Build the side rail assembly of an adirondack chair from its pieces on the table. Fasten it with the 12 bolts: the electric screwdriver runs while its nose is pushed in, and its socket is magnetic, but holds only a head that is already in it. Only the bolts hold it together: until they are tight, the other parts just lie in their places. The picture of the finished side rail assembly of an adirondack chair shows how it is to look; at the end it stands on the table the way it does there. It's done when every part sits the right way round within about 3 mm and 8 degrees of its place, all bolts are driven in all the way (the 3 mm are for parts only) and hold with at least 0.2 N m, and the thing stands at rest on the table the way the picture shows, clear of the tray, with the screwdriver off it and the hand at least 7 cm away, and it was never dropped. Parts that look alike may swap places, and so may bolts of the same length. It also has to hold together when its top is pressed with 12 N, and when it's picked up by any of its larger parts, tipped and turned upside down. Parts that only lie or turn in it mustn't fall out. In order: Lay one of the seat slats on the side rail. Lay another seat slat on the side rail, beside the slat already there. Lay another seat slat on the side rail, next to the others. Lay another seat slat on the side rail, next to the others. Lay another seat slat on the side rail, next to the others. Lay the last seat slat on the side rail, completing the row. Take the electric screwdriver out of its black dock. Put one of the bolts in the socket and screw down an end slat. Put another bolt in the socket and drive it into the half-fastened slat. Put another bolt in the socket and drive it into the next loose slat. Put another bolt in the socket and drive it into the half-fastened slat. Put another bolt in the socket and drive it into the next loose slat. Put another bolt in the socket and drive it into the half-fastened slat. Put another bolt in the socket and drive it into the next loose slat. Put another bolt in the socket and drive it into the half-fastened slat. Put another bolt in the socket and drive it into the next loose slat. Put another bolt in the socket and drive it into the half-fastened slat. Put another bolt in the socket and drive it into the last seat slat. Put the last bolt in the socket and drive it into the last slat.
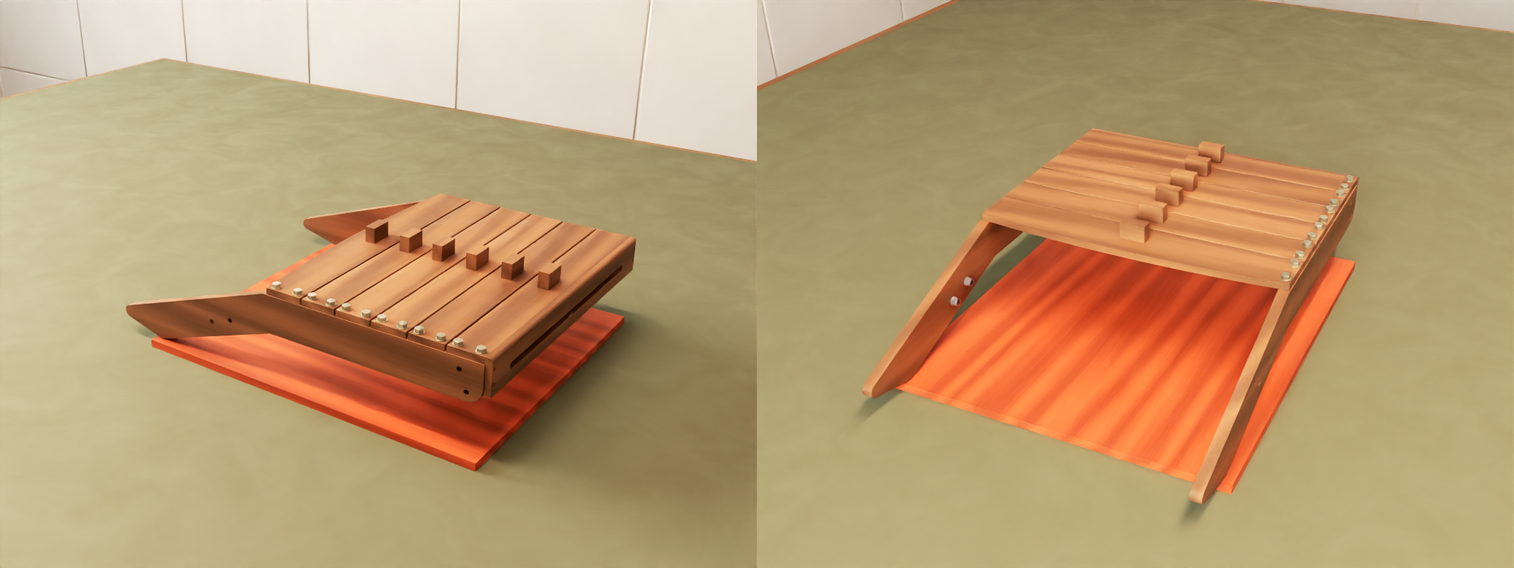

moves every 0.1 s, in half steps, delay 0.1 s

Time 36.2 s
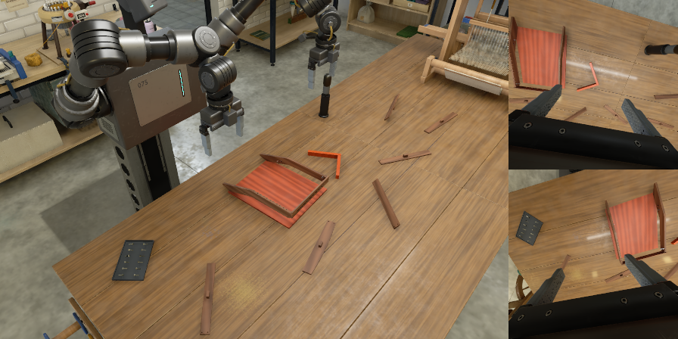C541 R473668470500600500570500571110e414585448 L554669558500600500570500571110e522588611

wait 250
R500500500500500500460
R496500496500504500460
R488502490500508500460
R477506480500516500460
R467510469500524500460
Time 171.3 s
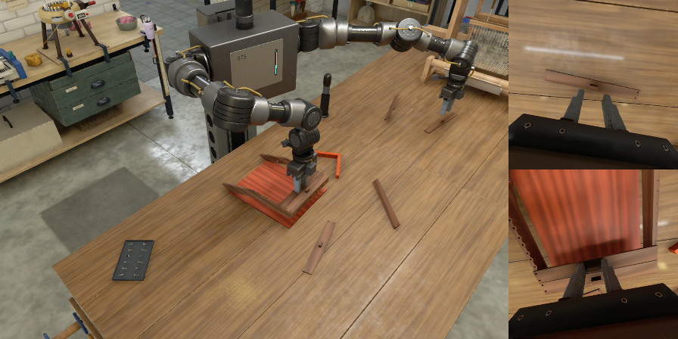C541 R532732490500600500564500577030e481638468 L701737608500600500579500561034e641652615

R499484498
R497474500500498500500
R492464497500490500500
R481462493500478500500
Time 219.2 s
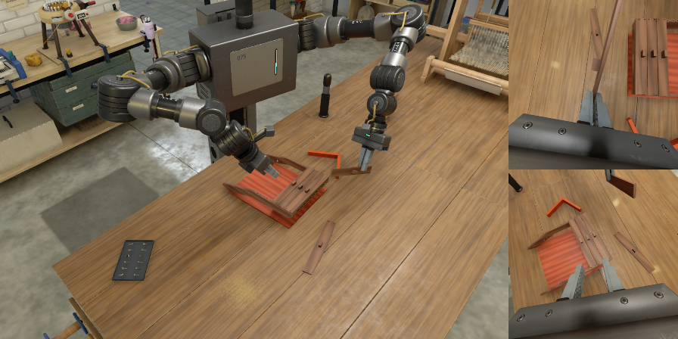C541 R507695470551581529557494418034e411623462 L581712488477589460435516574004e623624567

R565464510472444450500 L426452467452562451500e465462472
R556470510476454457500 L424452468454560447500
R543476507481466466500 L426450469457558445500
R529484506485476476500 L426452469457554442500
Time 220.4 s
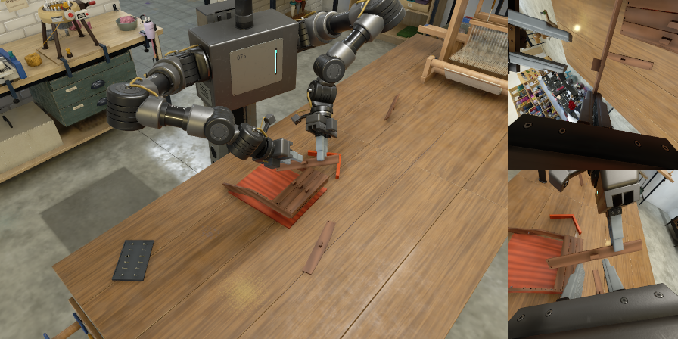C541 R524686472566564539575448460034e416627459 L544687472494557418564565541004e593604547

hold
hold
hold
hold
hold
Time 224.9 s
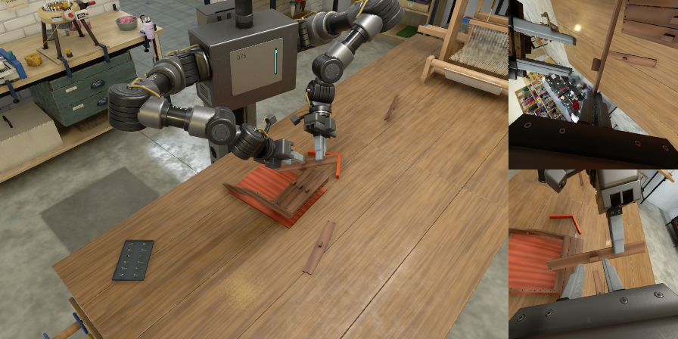C541 R526687473566564539575448460034e417628459 L543687472494556417566564539004e592604547

R526522515
R523522514502500499500
R519518513
R512512508
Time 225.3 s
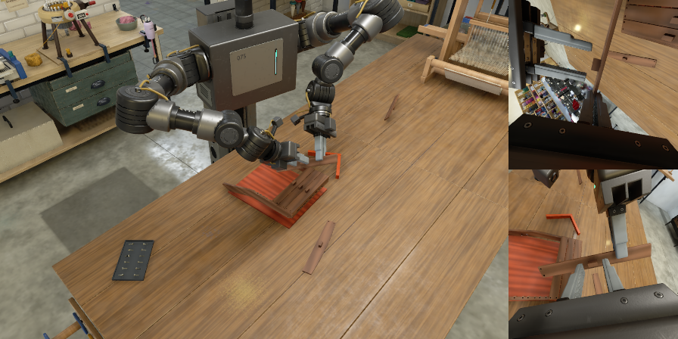C541 R530690475566564539575448459034e422630458 L543687472494556417566564539004e592604547

R510508505
hold
hold
R500500500500500500466
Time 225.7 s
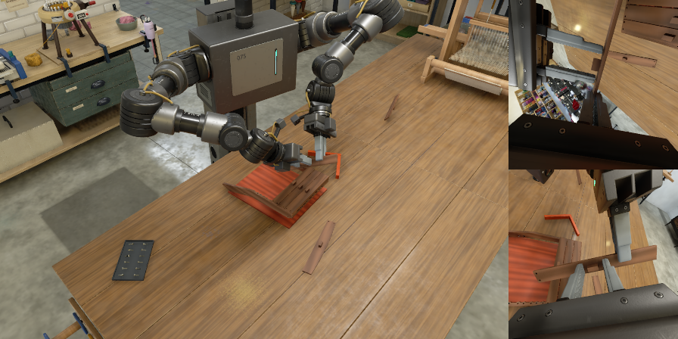C541 R532693477566563539574448459034e424631457 L543687471494556417566564539004e592604547

hold
hold
hold
hold
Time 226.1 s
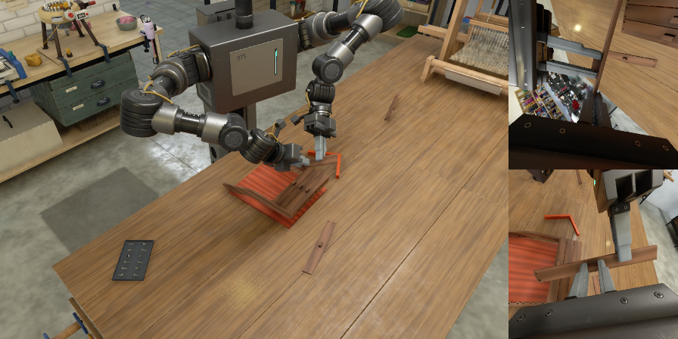C541 R532693477566563539575448459017e424631457 L543687471494556417566564539004e592604547

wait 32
L500500500500500500518
hold
hold
hold
hold
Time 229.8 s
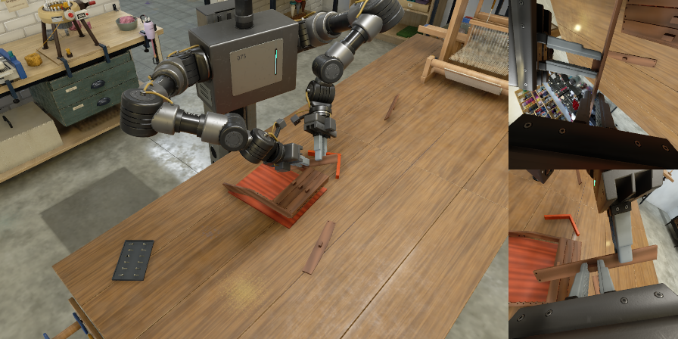C541 R532693477566563539574448459017e424631457 L543687471494556417566564539018e592604547

hold
L500498503
L501494507
L502490514
L503484524
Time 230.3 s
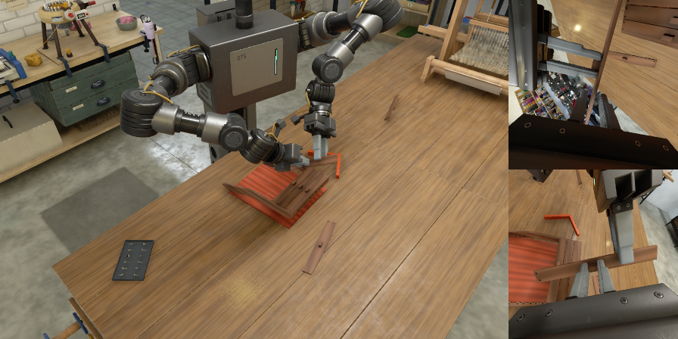C541 R532693477566563539574448459017e424631457 L543686472494556417566564539022e592604547

L502478533
L501472541
L500472543
L502474538
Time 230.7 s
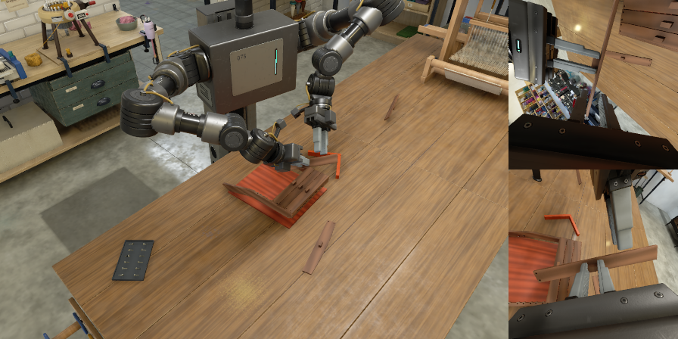C541 R532693477566563539575448459017e424631457 L544683478494556417566564539022e592599551

L502476533
L503484524
L500488516
L501496507e490486506
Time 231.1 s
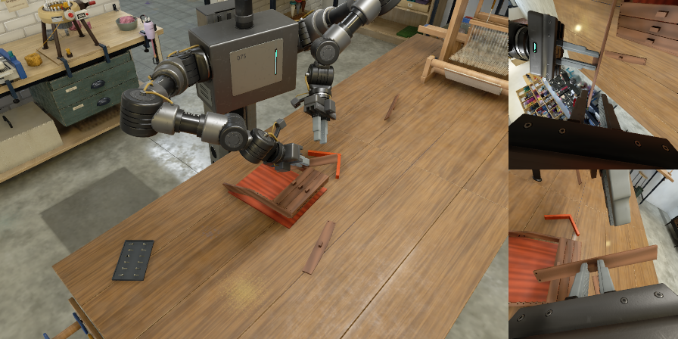C541 R532693477566563539574448459017e424631457 L544678484494556417566564539022e592593555

hold
hold
hold
hold
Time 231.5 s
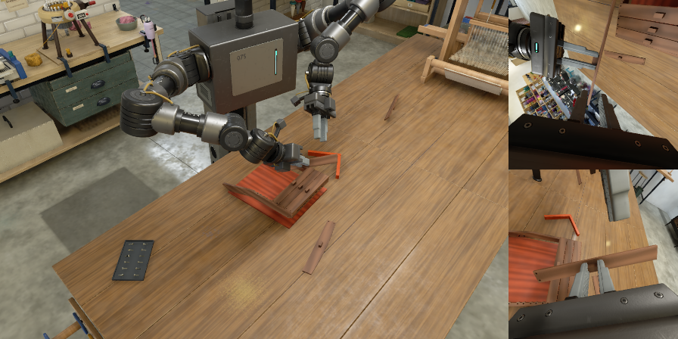C541 R532693477566563539575448459017e424631457 L544678485494556417566564539022e591592556

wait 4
B493500500
B478500500
B464500500
B459500500
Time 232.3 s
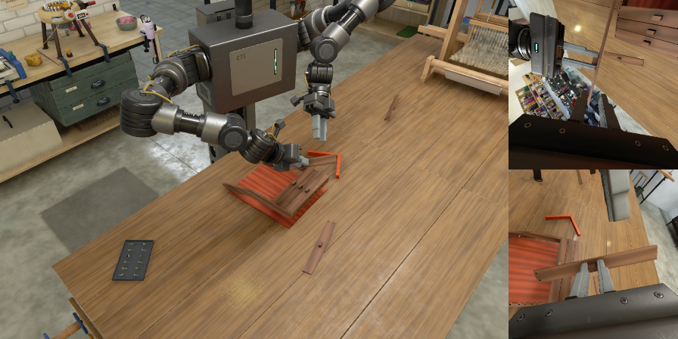C541 R532694477566563540575448458017e422631460 L544678486494556418566564539022e589592559

B465500500
B479500500
L506506489
R508508488501500502500
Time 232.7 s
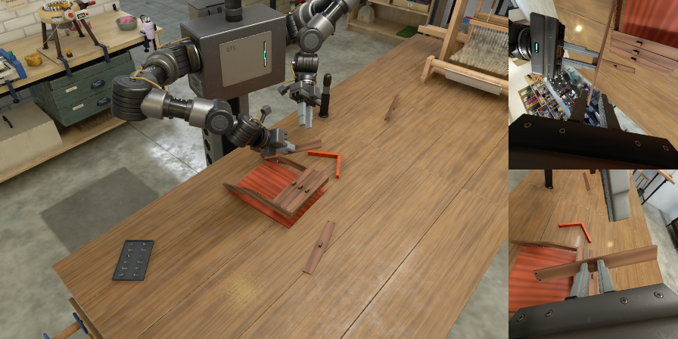C541 R522692494567563539574447459017e415631472 L534676502495555417566564538022e582592571

R505504493
hold
hold
hold
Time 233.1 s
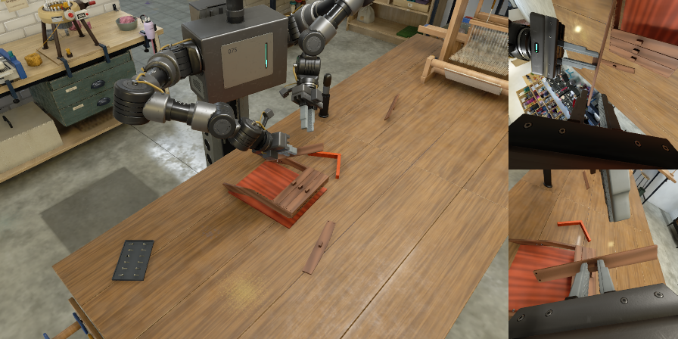C541 R524693491566564539575448459017e415631472 L536678499494556417566564539022e582592571

hold
hold
hold
hold
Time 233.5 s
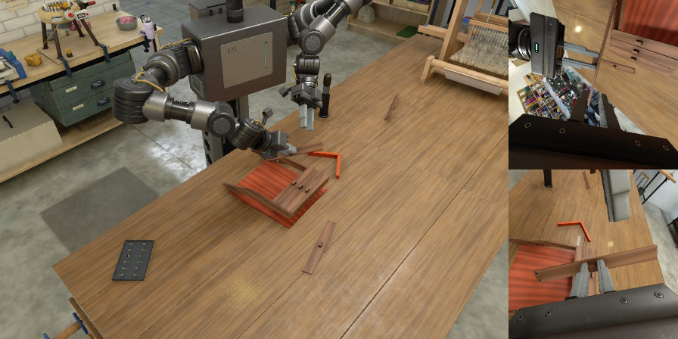C541 R524693491566564539575448459017e415631472 L535678500494556417566564539022e582592571

hold
hold
hold
hold
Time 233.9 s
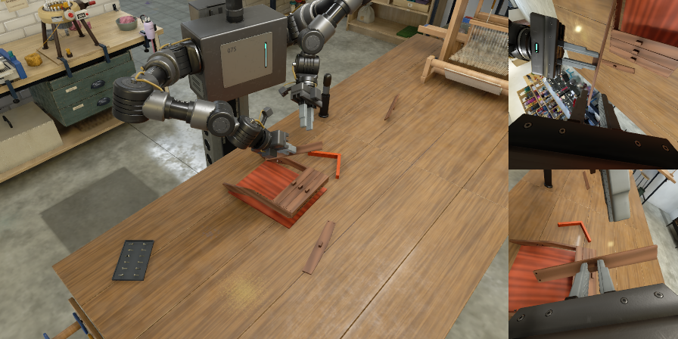C541 R524693492566564539574448459017e415631472 L535677500494556417566564539022e582591571

hold
hold
hold
hold
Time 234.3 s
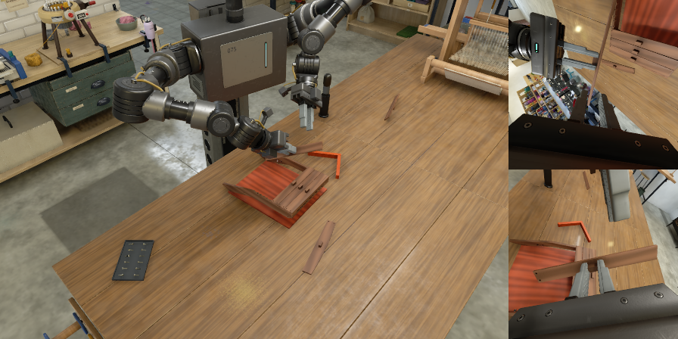C541 R524693492566564539574448459017e415631472 L535677500494556417566564539022e582591571

hold
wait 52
R498500501504504505500 L509502498501496504500
R495502504509510508500 L520504496505492509500
R494504508517522517500 L539510493510486518500
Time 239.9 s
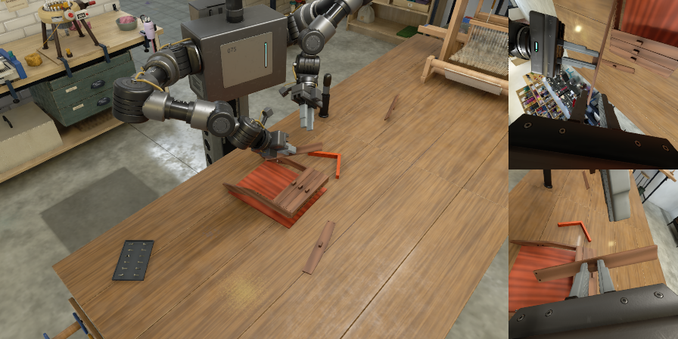C541 R523693492566564539575449457017e415631472 L536678500495556417564565540022e582592571

R489508512525530523500 L555514490514480525500
R488508516533542532500 L576518484517470535500
R483512520540552540500 L591520479521464543500
R482512521545560543500 L597522484524458548500
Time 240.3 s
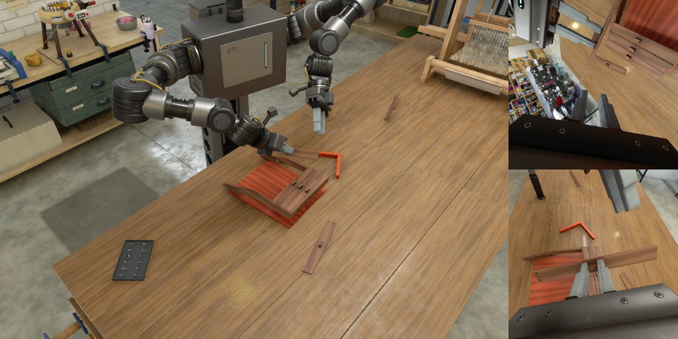C541 R521694494564568536569471433017e415631472 L547680497496563423545570555022e592596575

R479514524548564546500 L598524494528452550500e555526542
R479514524548568546500e510488502 L590522515528446550500
R479514524545572546500 L580518534529440549500
R477514525544574544500 L568516557529436549500
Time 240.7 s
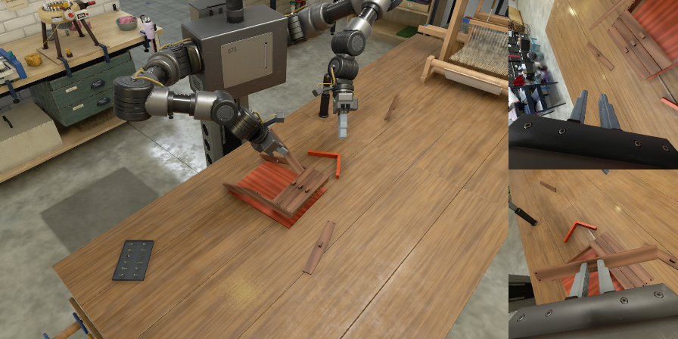C541 R517697498557575533536513408017e416630472 L565685497496575434500566575022e603602583

R479514524542574543500 L560516575531432547500
R477512523541574541500e515486502 L552516590532430546500
R477512523540576542500 L547514597532426543500
R477512523537580542500 L546514601531422539500e518488554
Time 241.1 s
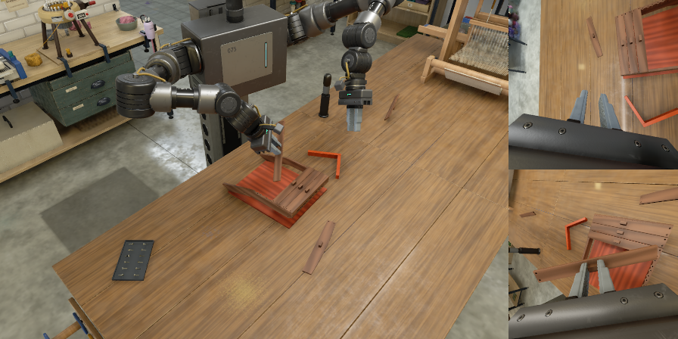C541 R513700503550582529482542411017e418628472 L577688512497586449447542574022e609602592

R479514524534580539500 L546512601532422533500e520500554
R480514520533580538500 L546512601532420531500e526512551
R483512517532582536500 L546512601532418528500
R489514512530584535500 L547512602531416523500
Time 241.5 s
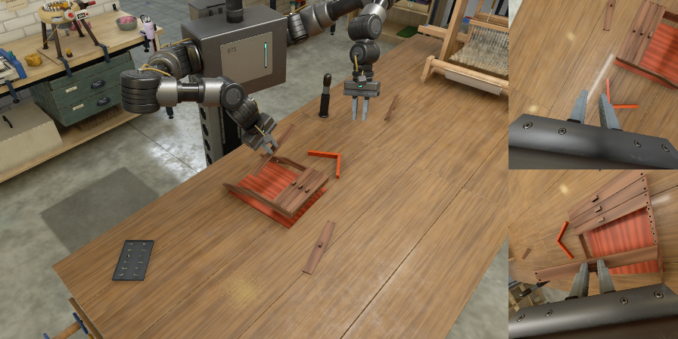C541 R509702507543587524436548440017e422625473 L584690528499593464413516546022e614602603

R495514507527586534500e538486504 L547512602531414518500
R502514499526586533500 L546510601530416513500e517514541
R509512492523586533500 L542510594529422509500
R514514485522588531500 L537510582525432507500
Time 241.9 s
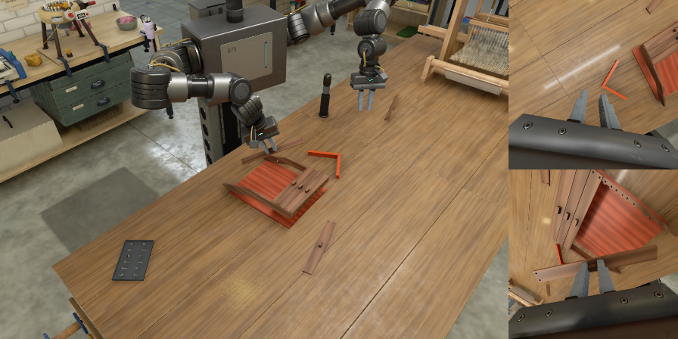C541 R508705508534592519406534501017e429623474 L594692550500599485401498487022e618604612

R518512484519588528500e549490508 L531508566522444504500
R517512483517590528500 L521504548517458501500
R517510483515592527500 L513502534511470501500
R517512483512590526500 L506502519
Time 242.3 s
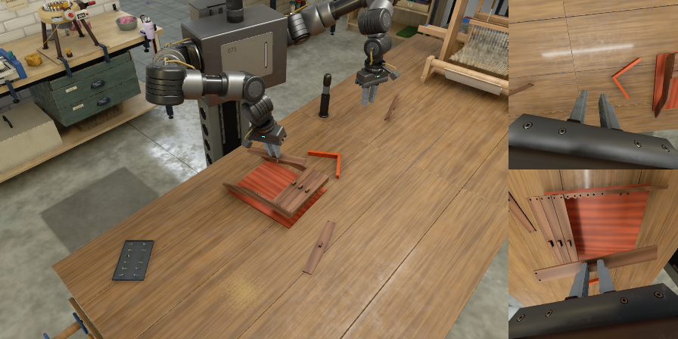C541 R512708505525596514419512558017e438621475 L599694562500600498412499453022e620606618

R518512481511592525500 L504502507503494500500
R520512483508592522500e550500512
R517512483507592520500
R517512483504592520500
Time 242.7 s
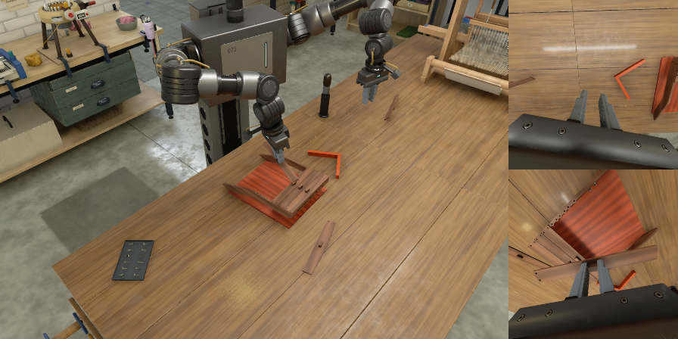C541 R515710501516598508466497594017e448622477 L600694563500600500414500449022e621607619

R517512483501594520500 L498498501
R518512484500590518500e550506515
R517516486498586515500
R515522490498574513500
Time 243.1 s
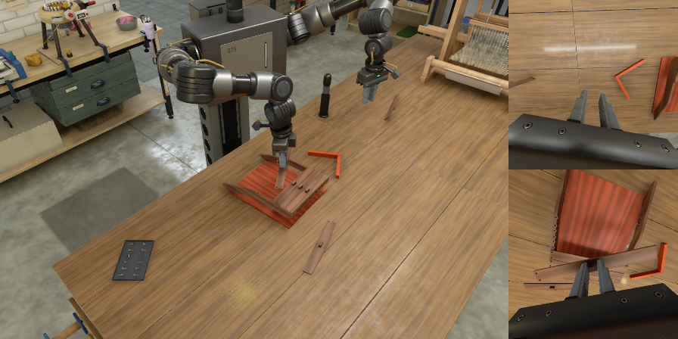C541 R518712498507600503527495596017e457623479 L600694563500600500414500449022e621607619

R512528495498562510500
R511534501498544507500
R508538506498530504500
R507538508
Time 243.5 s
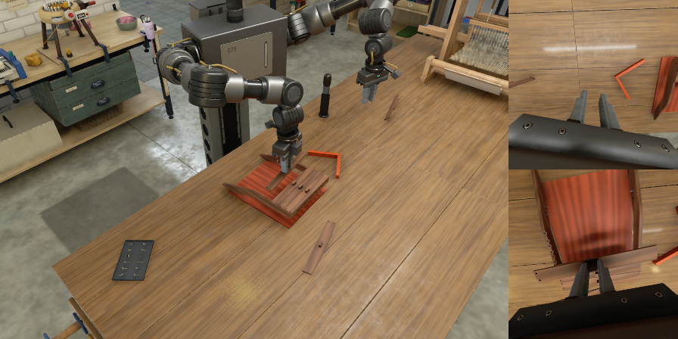C541 R521718497501600500561499579017e465628481 L600694563500600500414500449022e621607619

R504534510498506501500
R502526509
R501518507
R501510504e501500502
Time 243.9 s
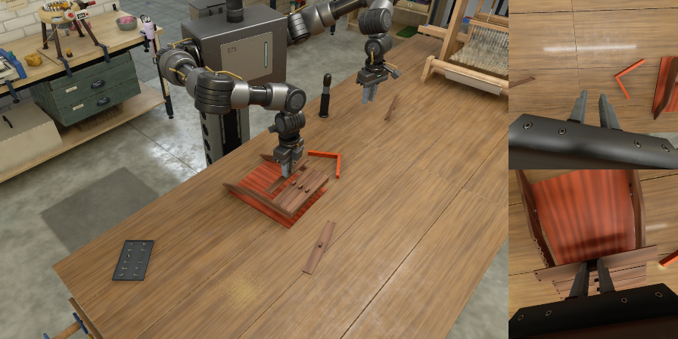C541 R522724499500600500564500576017e468633482 L600694563500600500414500449022e621607619

hold
R500500500
hold
hold
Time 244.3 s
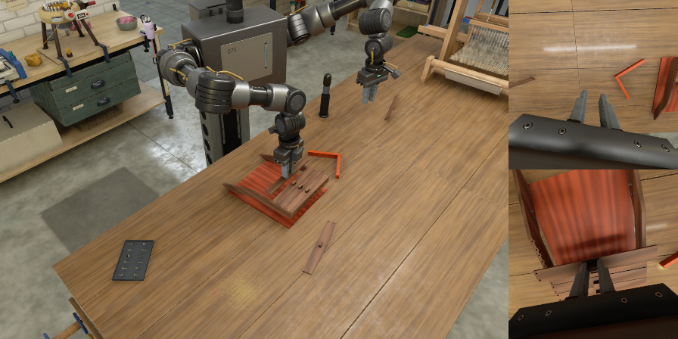C541 R522725499500600500564500577017e468633482 L600694563500600500414500449022e621607619

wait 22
R499504498502500499500
R499508498
R499516498
R499520498
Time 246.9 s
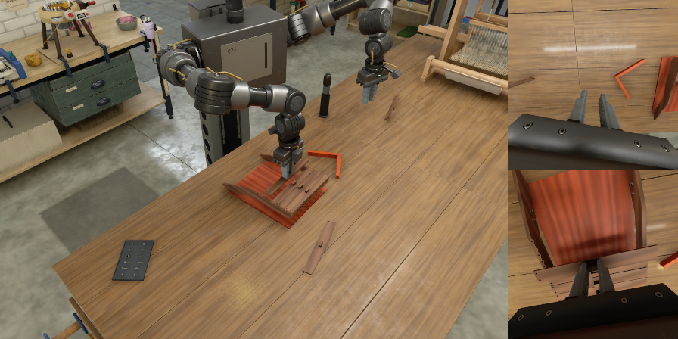C541 R522725499500600500564500577017e468633482 L600694564500600500414500449022e621607619

R499518498
R499512498
R499506498
hold
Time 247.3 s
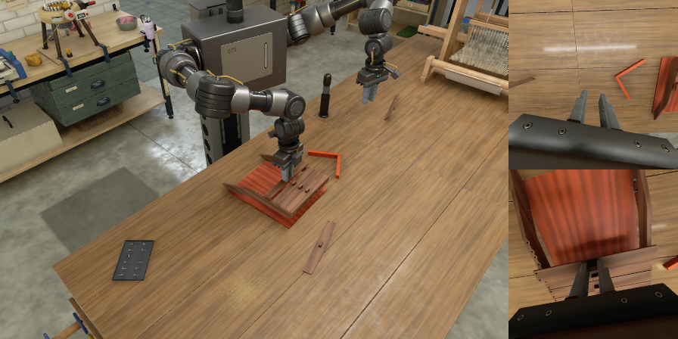C541 R522729499500600500564499577017e468636481 L600694563500600500414500449022e621607619

hold
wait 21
R500502500
R500504500
R500508500
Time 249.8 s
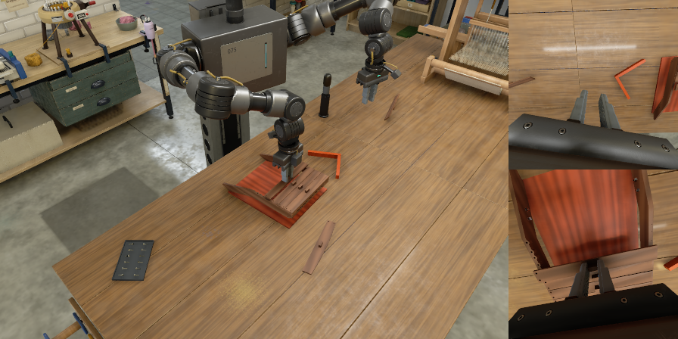C541 R522729499500600500564500577017e468636481 L600694563500600500414500449022e621607619

R500508500
R500508500
R502504499
R502504499
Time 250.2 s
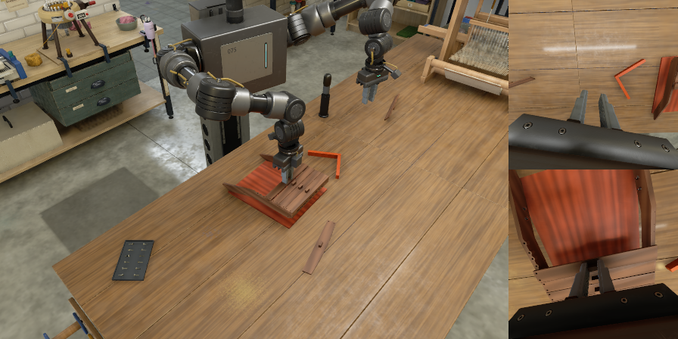C541 R522731499500600500564500577017e468637481 L600694563500600500414500449022e621607619

hold
hold
R500502500
hold
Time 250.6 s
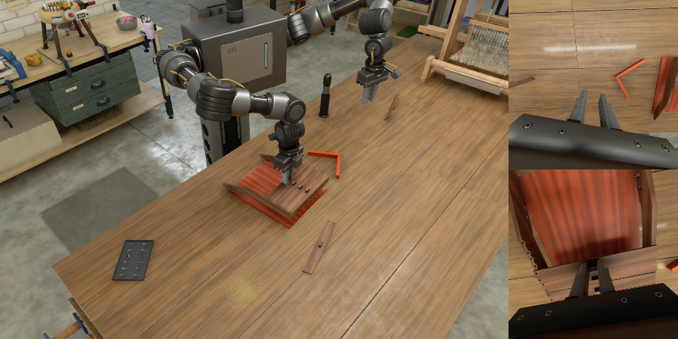C541 R522731498500600500564500577017e469638481 L600694563500600500414500449022e621607619

hold
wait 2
R498500501500500497500
hold
hold
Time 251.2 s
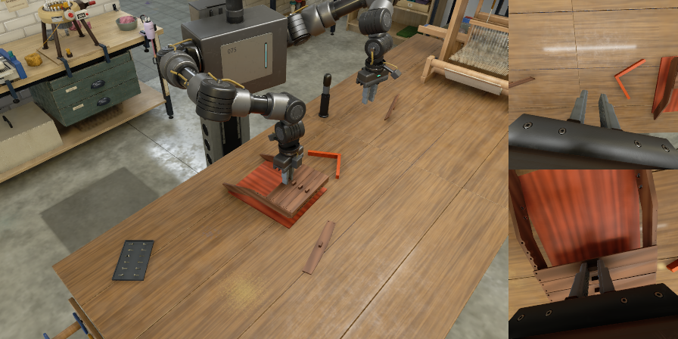C541 R522732498501600500564500577017e468638481 L600694563500600500414500449022e621607619

hold
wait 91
R500500500500500500514
hold
hold
